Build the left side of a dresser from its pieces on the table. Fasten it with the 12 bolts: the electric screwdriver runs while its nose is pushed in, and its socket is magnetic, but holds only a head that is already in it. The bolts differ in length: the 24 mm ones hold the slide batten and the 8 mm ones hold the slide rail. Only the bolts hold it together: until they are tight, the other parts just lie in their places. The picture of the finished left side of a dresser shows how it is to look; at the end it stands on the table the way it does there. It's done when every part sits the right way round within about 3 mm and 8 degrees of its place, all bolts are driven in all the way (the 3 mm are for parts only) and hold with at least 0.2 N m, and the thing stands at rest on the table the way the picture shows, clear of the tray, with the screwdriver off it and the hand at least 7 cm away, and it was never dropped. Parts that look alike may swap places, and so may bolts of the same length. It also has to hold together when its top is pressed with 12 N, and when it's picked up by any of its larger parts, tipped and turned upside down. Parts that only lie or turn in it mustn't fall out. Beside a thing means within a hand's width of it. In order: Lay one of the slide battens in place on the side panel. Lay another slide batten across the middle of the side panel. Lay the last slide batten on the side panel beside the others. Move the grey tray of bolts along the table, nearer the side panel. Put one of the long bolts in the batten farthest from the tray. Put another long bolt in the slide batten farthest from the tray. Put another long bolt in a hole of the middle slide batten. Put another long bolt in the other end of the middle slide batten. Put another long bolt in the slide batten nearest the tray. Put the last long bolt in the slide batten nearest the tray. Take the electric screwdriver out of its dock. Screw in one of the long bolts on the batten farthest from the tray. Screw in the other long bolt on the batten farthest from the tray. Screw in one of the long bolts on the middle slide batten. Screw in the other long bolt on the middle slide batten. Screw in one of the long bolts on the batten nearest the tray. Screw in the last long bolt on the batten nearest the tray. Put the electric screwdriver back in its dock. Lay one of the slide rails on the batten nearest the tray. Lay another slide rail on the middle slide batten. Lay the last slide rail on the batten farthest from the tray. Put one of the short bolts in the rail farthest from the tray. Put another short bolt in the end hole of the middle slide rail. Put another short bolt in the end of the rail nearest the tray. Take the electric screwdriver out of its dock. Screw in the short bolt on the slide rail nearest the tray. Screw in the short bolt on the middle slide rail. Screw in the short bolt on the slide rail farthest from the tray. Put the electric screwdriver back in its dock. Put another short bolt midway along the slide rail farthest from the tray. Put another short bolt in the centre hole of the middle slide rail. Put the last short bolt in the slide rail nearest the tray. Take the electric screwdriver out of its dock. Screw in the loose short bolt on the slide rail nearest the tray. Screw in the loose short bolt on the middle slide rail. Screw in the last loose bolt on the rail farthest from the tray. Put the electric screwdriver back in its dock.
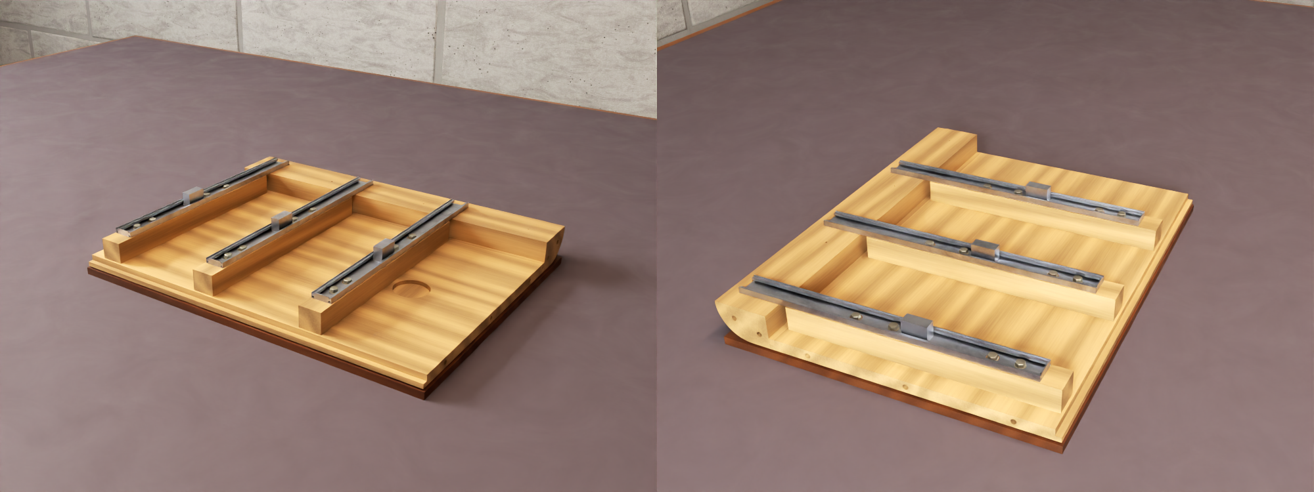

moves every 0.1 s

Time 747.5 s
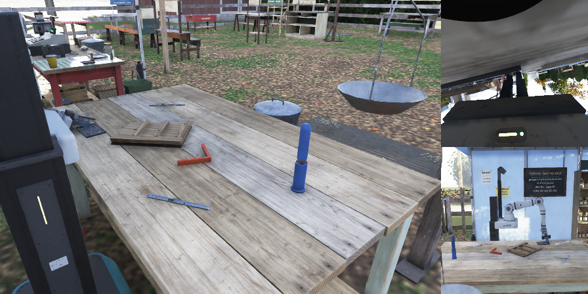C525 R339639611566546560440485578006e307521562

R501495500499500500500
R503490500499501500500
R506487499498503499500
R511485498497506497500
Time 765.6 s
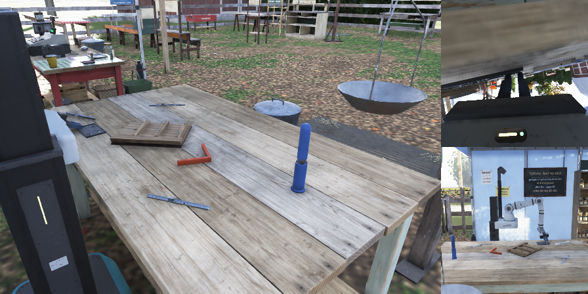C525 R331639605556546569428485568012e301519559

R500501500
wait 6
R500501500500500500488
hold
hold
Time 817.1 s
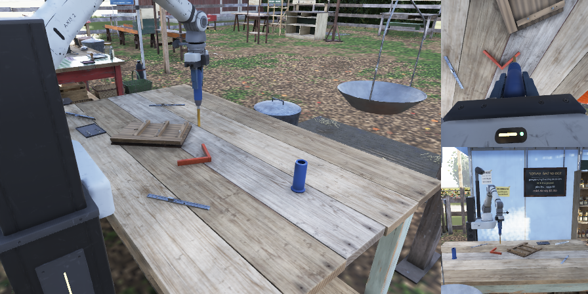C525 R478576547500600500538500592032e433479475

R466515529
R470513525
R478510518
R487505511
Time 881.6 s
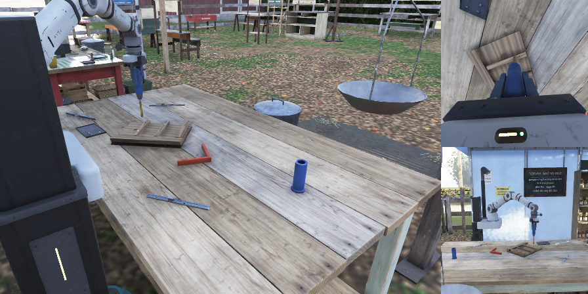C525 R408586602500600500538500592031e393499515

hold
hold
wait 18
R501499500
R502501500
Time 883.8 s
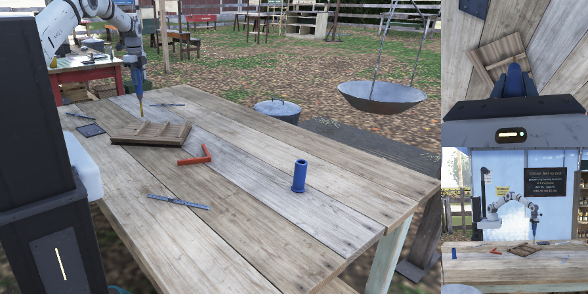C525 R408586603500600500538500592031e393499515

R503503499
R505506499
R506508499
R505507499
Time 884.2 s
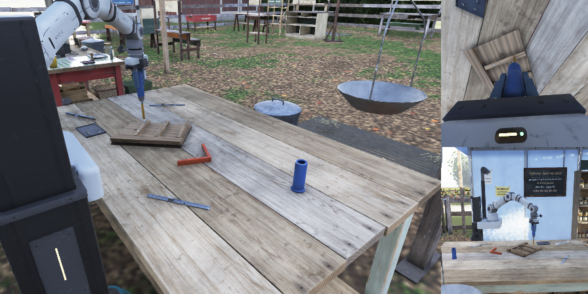C525 R410589602500600500538500592031e394501516

R503504499
R501502499
R501503499
R500503500
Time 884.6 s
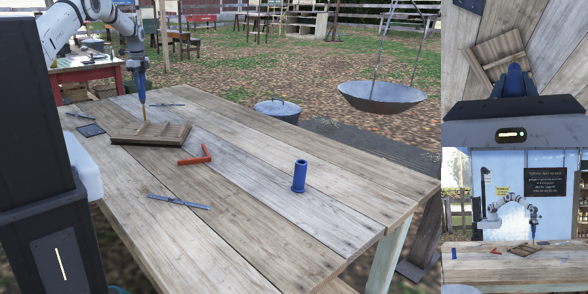C525 R411592602500600500538500592031e395502516

R500502500
R499502499
R500503499
R500503499
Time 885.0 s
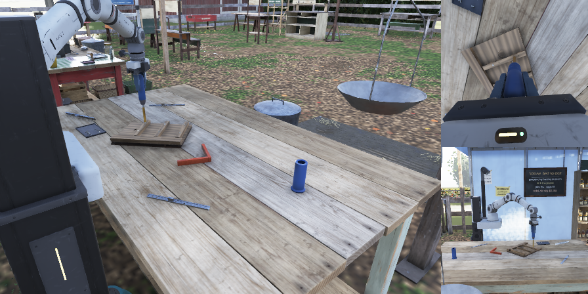C525 R411593602500600500538500592031e395502516

R500506500
R500509500
R500509500
R500508500
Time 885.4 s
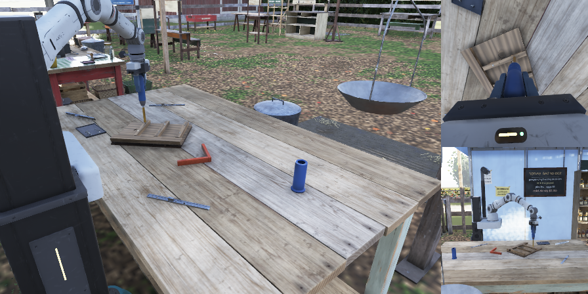C525 R411594602500600500538500592031e395503516

hold
hold
R500508500
hold
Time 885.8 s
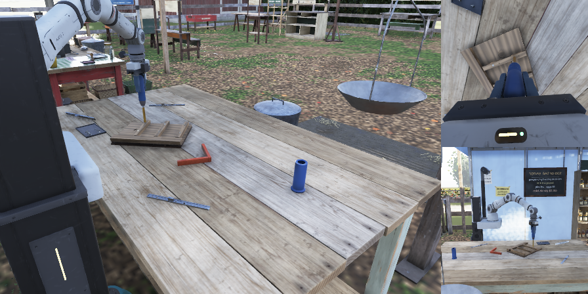C525 R411594602500600500538500592031e395503516

hold
hold
R500508500
hold
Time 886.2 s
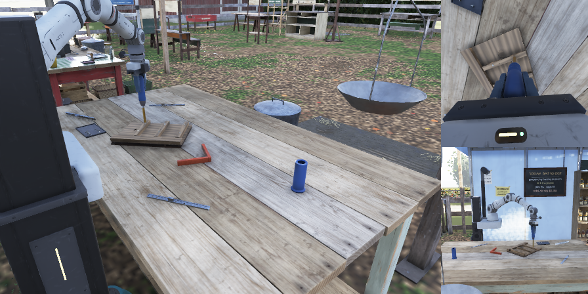C525 R411594602500600500538500592031e395503516

R500508500
hold
hold
R500508500
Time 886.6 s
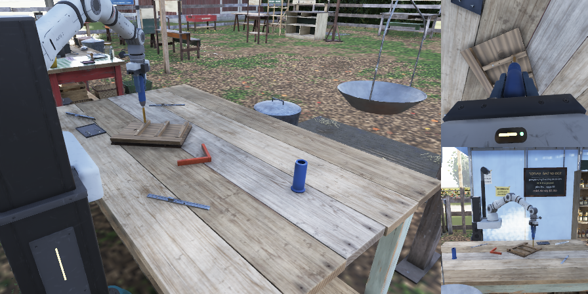C525 R411594602500600500538500592031e395503516

hold
R500508500
hold
hold
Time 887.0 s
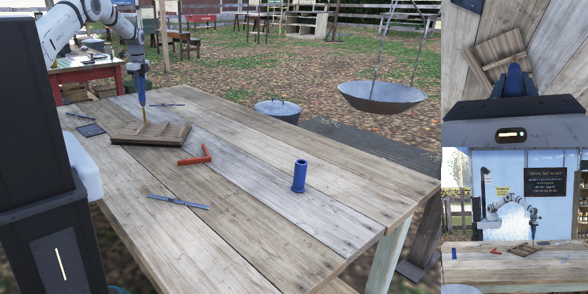C525 R411594602500600500538500592031e395503516

R500508500
hold
R500508500
hold
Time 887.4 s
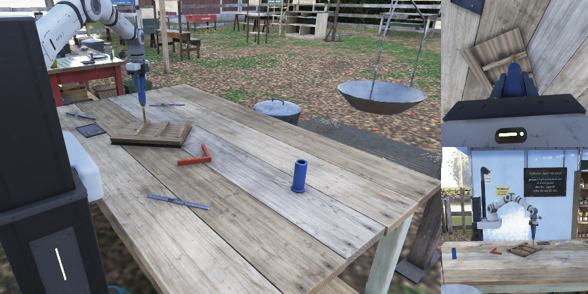C525 R411595602500600500538500592031e395503517

R500508500
hold
R500508500
hold
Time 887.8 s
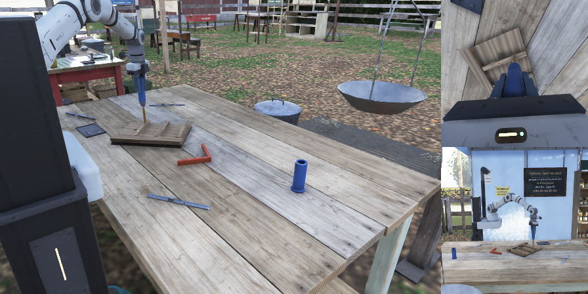C525 R411595602500600500538500592031e395503517

R500509500
hold
hold
hold
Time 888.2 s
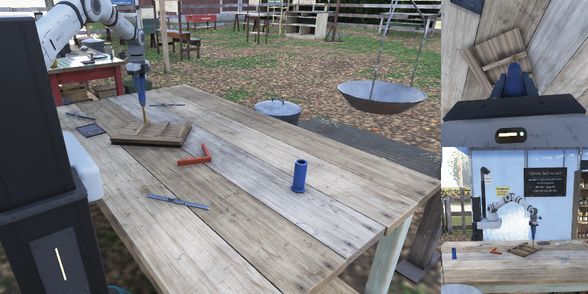C525 R411595602500600500538500592031e395503517

hold
hold
hold
R500509500
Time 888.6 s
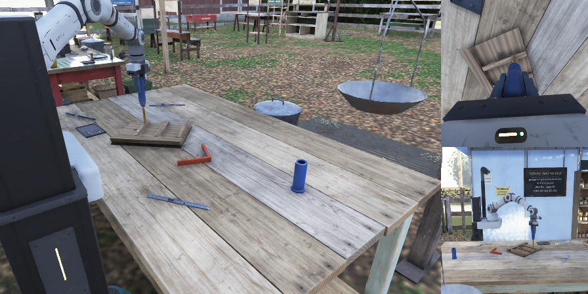C525 R411595602500600500538500592031e395503517

hold
hold
hold
hold
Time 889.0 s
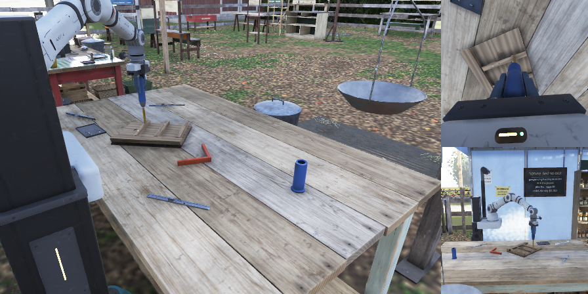C525 R411595602500600500538500592031e395503517

hold
hold
hold
hold
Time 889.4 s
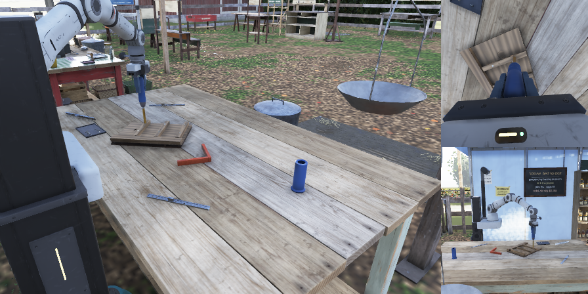C525 R411595602500600500538500592031e395503517

hold
hold
R500509500
R500508501
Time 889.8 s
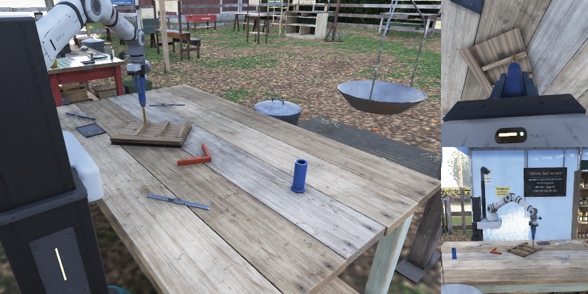C525 R411595602500600500538500593031e395503517

R500507500500501500500
R500505500
R500502500
R500500500
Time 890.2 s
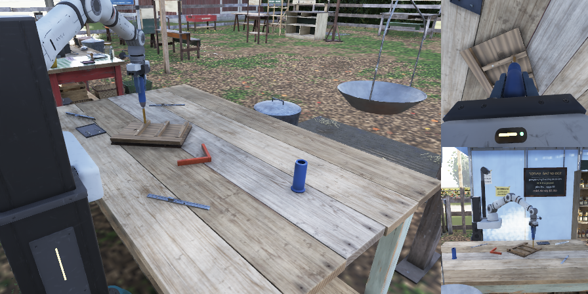C525 R411595602500600500539500592031e395503517

R500499500
hold
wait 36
R500501500
R500494500
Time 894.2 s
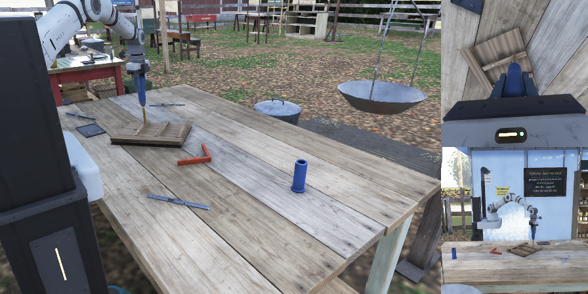C525 R411594602500600500539500592031e395503516

R500484501
R500475501
R500476499
R503484497
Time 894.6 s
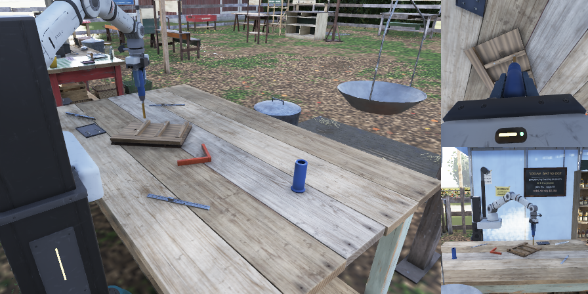C525 R411587602500600500539500592031e395499515

R508492494
R516492488
R524489481
R532486475
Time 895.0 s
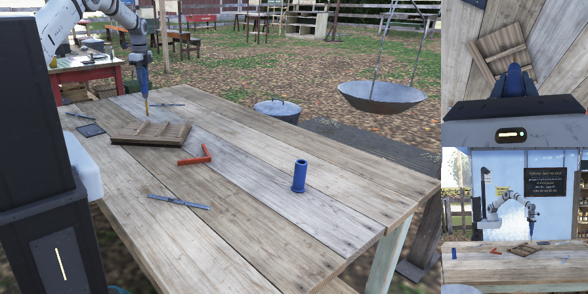C525 R417583597500600500539500592031e398494511

R538484470
R541483467
R541483465
R540483465
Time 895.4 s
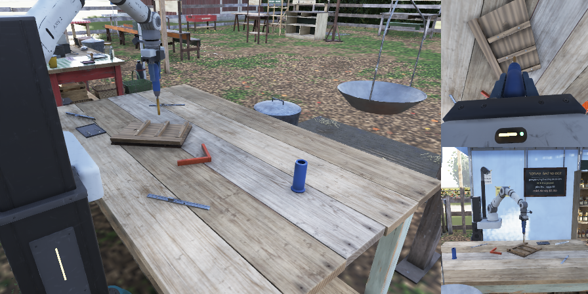C525 R434577583500600500539500592031e405483502

R541483467
R542484467
R543485467
R542487467
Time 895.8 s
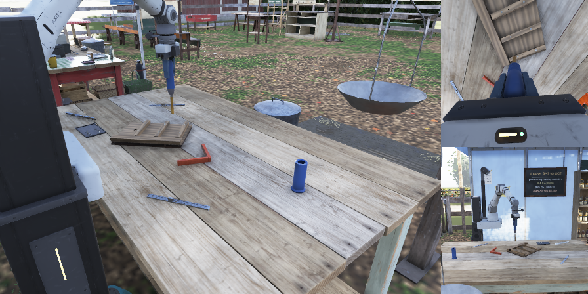C525 R452570569500600500539500592031e413476492

R541487468
R541489468
R541489468
R541491467
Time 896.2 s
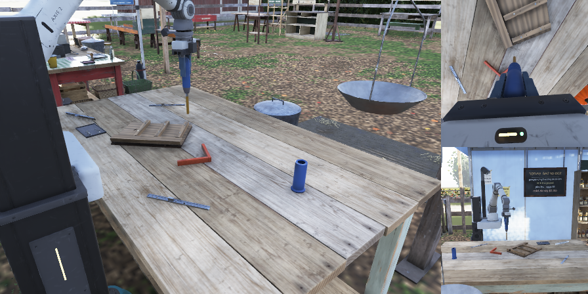C525 R470566555500600500539500592031e420473484

R541491467
R541491467
R542492467
R543493468
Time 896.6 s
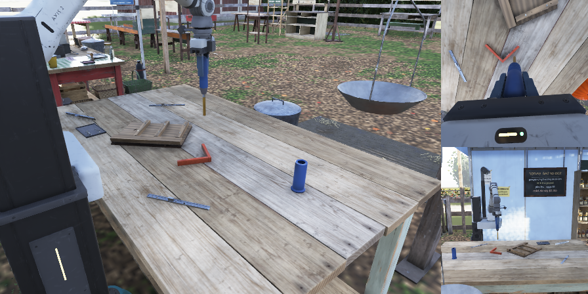C525 R486563542500600500539500592031e428473477

R542494468
R542496468
R541498467
R542499466
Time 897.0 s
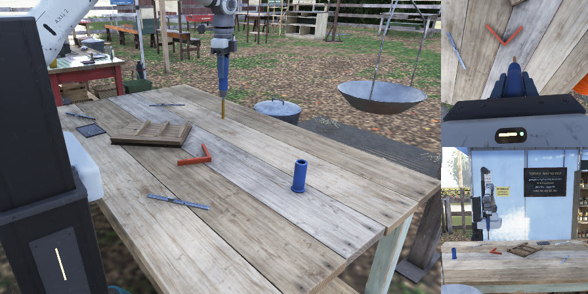C525 R506561527499600500539500592031e437476472

R543499466
R543501466
R542502467
R541502467
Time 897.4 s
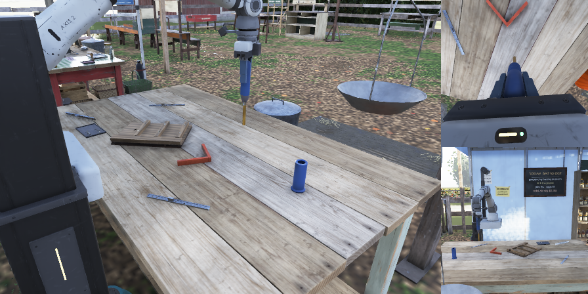C525 R525562512499600500539500592031e447482466

R541502466
R542502466
R542503466
R538504469
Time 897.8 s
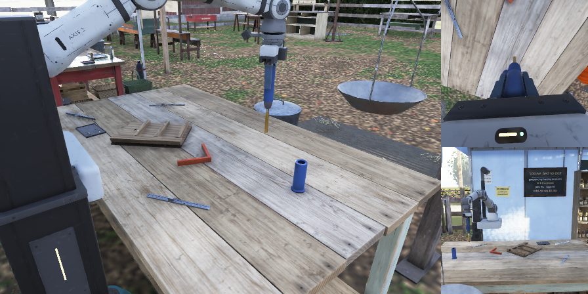C525 R543563497499600500539500592031e459494461

R534504473499500500500
R525502481
R515501488
R507499494
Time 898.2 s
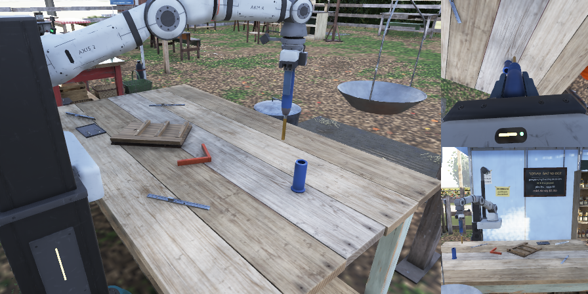C525 R554565488499600499539501592031e467509458

hold
hold
hold
hold
hold
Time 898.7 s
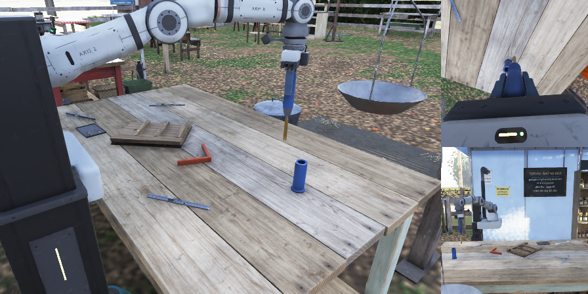C525 R555565488499600499539501592031e468511457

B497500500
B489500500
B479500500
B470500500
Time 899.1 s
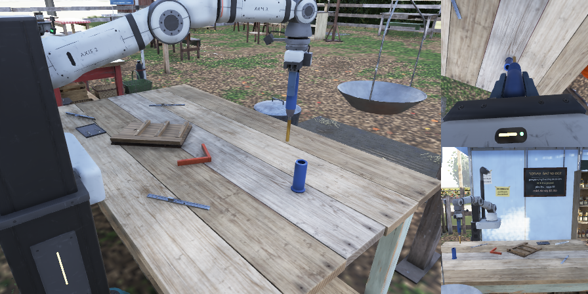C525 R558565484499600499539501592031e471511454

B467500500
B469500500
B475500500
R499498501 B486500500
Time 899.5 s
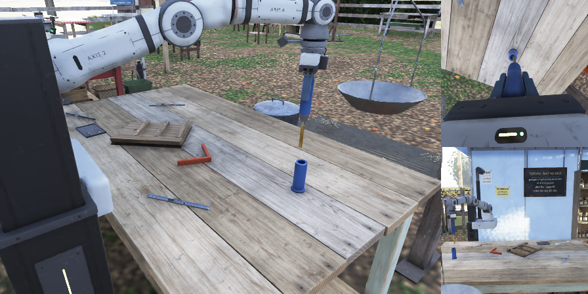C525 R566565473499600499539501592031e478511443

hold
hold
hold
hold
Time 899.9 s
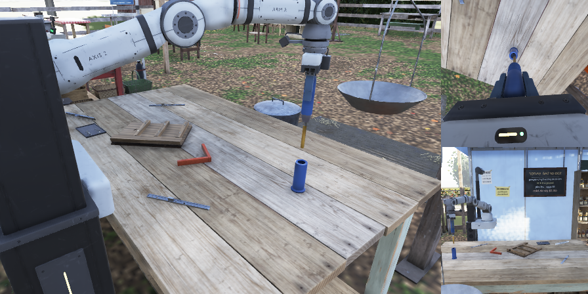C525 R566565473499600499539501592031e479511442

hold
hold
hold
hold
hold
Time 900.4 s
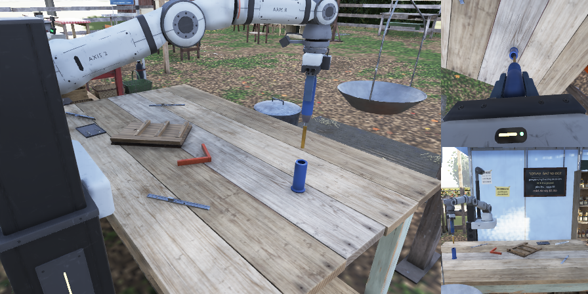C525 R566565472499600499539501592031e479511442

hold
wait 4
R500500500
R500502499
R500506499
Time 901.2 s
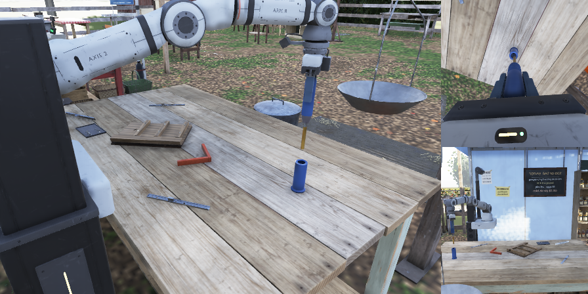C525 R566566472499600499539501592031e479511442

R500511498
R500516497
R500518497
R500520498
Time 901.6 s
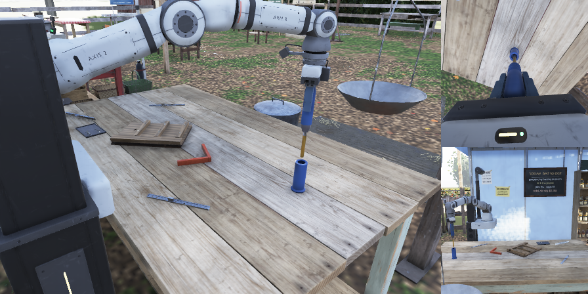C525 R566573471499600499539501592031e479510442

R500523499
R500527499
R500528499
R500529500
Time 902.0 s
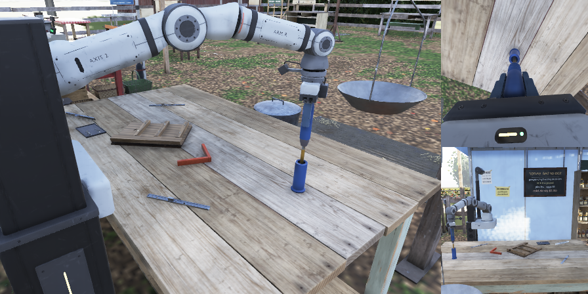C525 R567584471499600499539501592031e480513442

R499529500
R499527500
R500523500
R500518500
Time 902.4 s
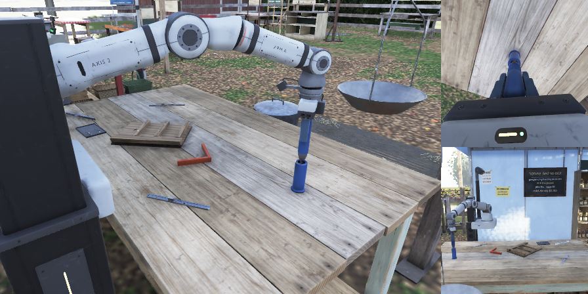C525 R567597471499600499539501592031e481517442

R500513500
R499507500
R500503500
R500501500
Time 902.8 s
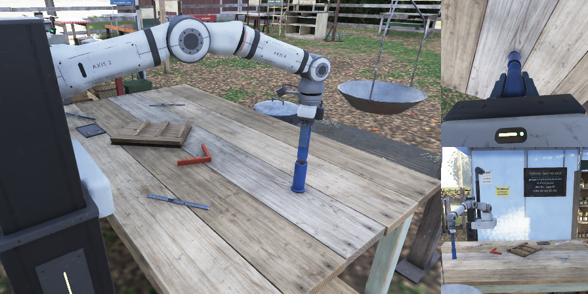C525 R566601471499600499539501592031e482519442

hold
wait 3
R500500501500500500520
hold
hold
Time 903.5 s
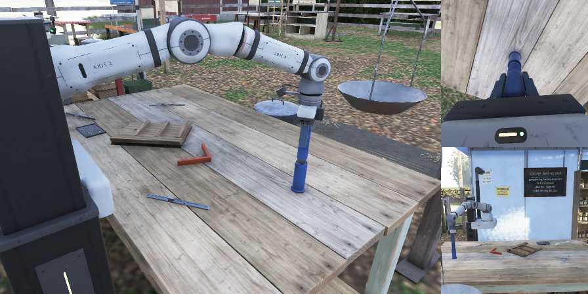C525 R566601471499600499539502592032e482520443

hold
hold
hold
hold
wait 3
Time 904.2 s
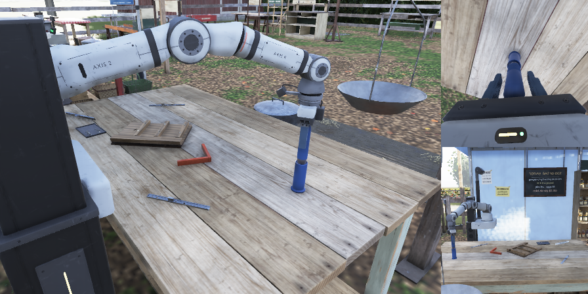C525 R566601471499600499539501592051e482520443

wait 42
R500497500
R500493500
R500485500
R500476499
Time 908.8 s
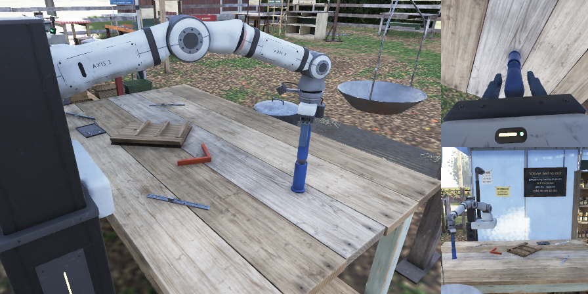C525 R566598471499600499539501592051e481518442

R499468500
R498463503
R494465510500498499478
R488472518500497498500
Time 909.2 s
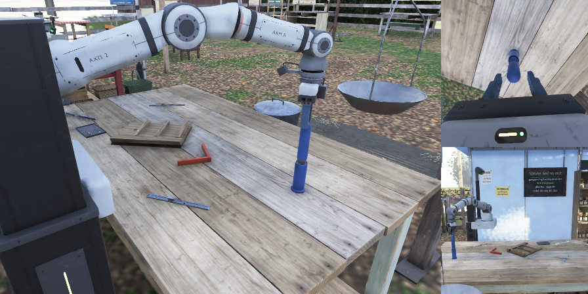C525 R565583473500600499538501593051e479511443

R481479528500496498500
R477486537499494497500
R475493542499493497500
R473498545499494497500
